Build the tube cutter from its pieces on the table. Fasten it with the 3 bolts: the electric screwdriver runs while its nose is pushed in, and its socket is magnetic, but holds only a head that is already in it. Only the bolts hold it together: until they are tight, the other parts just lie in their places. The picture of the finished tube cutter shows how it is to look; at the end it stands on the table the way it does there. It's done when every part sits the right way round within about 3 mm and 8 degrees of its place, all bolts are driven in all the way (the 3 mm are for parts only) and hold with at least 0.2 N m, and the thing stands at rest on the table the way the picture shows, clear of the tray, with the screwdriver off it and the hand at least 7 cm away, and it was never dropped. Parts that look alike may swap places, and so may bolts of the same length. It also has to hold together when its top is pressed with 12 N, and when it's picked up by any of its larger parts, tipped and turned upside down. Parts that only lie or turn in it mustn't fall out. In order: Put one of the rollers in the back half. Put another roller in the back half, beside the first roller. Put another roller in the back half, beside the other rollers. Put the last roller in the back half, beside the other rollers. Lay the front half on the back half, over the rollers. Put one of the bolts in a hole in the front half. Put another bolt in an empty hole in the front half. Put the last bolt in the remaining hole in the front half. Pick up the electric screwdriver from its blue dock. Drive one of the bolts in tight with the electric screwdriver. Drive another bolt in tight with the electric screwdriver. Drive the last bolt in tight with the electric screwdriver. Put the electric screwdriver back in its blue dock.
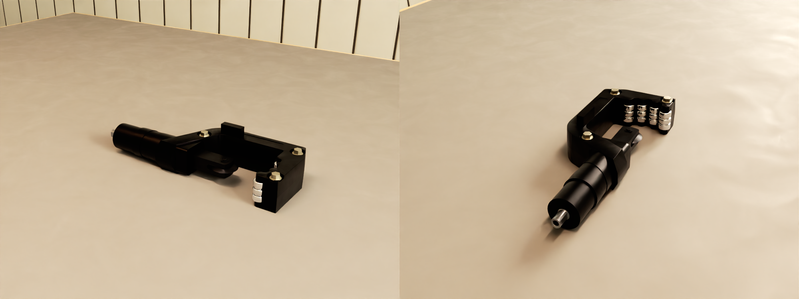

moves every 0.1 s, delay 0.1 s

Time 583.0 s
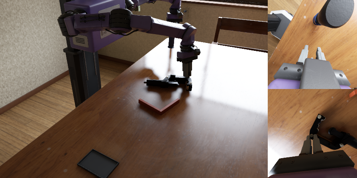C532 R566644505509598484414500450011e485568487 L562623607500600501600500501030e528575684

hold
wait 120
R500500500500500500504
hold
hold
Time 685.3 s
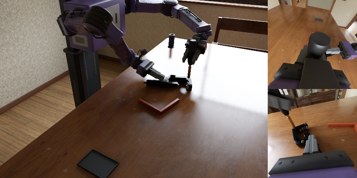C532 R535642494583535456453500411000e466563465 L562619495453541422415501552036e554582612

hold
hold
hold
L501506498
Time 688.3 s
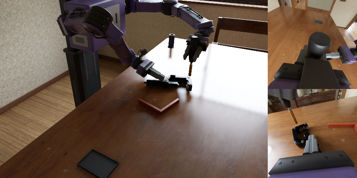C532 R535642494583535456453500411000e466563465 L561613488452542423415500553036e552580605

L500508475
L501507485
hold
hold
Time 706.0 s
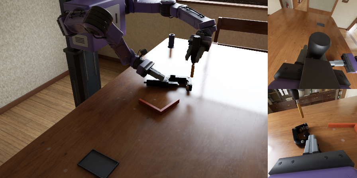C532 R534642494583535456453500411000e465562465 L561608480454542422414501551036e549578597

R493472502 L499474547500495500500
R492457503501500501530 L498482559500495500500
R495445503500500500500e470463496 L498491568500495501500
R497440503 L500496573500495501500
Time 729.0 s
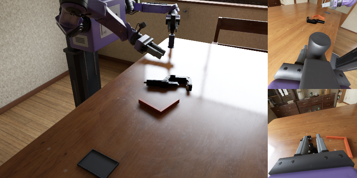C532 R532610495582537457453500412030e446542464 L562621621489541409401500512036e488597698

L499508501
L499510501
L499509500
L499508500
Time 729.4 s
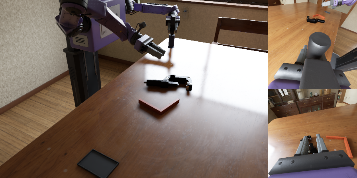C532 R532610495582537457453500412030e446542464 L562623621489541409401500512036e488598698

L499506500
hold
hold
hold
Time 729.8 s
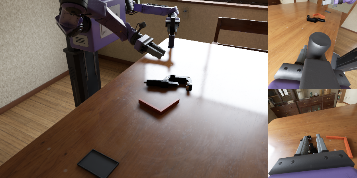C532 R532610495582537457453500412030e446542464 L562626621489541409401500512036e488598698

hold
hold
hold
L499500500500500500524
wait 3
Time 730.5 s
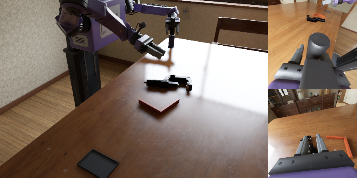C532 R532610495582537457453500412030e446542464 L561626621489541409401500512060e488598698

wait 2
L501498502
L501494508
L502489514
L503482523
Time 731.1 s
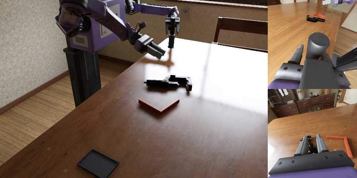C532 R532610495582537457453500412030e446542464 L561625622489541409401500512060e488598698

L504477529
L505474533
L505475532
L504480526
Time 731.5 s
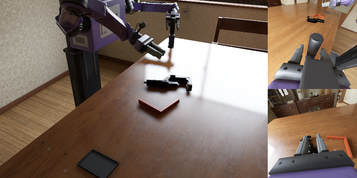C532 R532610495582537457453500412030e446542464 L563620630489541409401500511060e487597698

L502485519
L501491511
R500500500
hold
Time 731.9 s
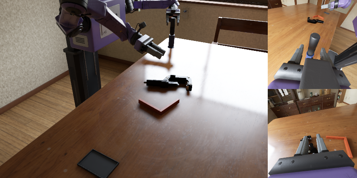C532 R532610495582537457453500412030e446542464 L564614637489541409401500511060e487595698

hold
hold
hold
hold
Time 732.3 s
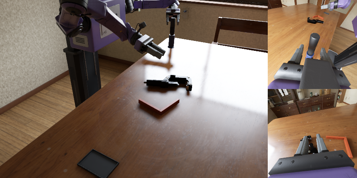C532 R532610495582537457453500412030e446542464 L564614637489541409401500512060e487595698

hold
hold
hold
hold
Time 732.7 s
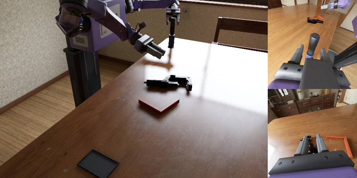C532 R532610495582537457453500412030e447542464 L564614637489541409401500512060e487595698

done
